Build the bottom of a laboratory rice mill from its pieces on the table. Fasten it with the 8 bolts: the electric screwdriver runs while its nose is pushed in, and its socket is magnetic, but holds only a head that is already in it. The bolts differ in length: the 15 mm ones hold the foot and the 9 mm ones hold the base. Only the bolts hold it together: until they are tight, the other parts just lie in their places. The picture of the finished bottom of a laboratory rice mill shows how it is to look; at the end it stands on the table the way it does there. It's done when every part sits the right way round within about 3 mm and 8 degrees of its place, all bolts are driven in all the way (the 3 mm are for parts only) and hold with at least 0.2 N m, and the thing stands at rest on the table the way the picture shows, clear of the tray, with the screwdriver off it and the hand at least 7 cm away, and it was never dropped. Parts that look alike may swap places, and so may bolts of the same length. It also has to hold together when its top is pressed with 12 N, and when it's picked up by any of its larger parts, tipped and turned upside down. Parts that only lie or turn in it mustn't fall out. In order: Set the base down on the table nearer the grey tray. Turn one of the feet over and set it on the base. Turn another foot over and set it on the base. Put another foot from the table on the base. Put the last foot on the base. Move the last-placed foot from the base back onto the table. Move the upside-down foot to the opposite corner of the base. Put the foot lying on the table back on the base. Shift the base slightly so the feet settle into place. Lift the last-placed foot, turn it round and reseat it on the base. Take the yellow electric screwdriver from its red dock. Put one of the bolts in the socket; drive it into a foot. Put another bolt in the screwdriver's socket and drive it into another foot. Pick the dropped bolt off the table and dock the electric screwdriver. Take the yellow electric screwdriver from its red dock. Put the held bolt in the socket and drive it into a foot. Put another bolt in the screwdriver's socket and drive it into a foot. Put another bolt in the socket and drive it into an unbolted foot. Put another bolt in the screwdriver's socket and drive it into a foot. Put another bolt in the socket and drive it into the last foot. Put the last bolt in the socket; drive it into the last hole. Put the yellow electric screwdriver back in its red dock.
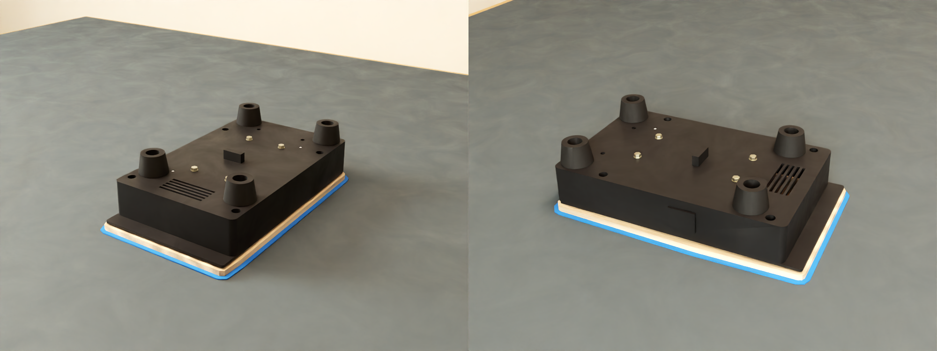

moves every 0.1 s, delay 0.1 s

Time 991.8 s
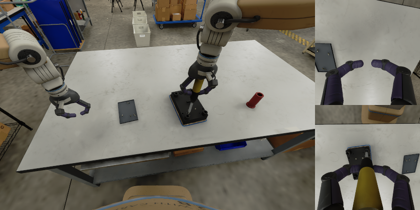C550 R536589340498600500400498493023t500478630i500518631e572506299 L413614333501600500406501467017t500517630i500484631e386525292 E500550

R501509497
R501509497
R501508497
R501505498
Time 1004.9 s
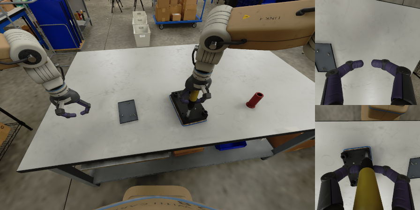C550 R536602341498600501400498492024t500478629i500518630e573515302 L413614334501600500406501467017t500517630i500484631e386525293 E500550

R502507498
hold
hold
hold
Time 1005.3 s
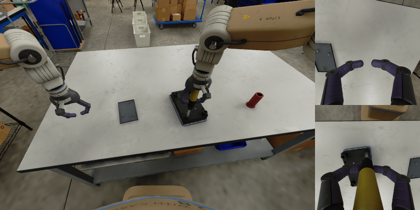C550 R536602341498600501400498493024t500478629i500519630e573515302 L413614334501600500406501467017t500517630i500484631e386525293 E500550

hold
hold
hold
hold
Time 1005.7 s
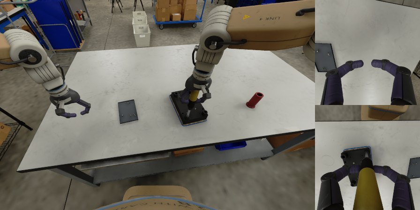C550 R536602341498600501400498493024t500478629i500519630e573515302 L413614334501600500406501467017t500517630i500484631e386525293 E500550

hold
hold
hold
hold
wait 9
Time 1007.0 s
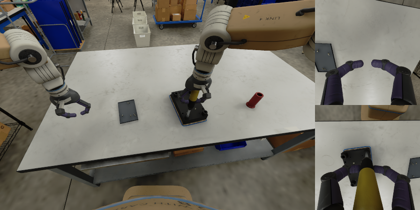C550 R536602341498600501400498493024t500478629i500519630e573515302 L413614334501600500406501467017t500517630i500484631e386525293 E500550

hold
hold
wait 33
R501506497
R501505497
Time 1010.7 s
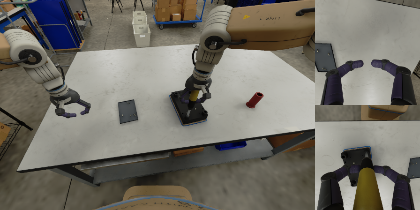C550 R536602341498600501400498493024t500478629i500519630e573515302 L413614334501600500406501467017t500517630i500484631e386525293 E500550

R501503498
R501499498
R501495498
R501493498
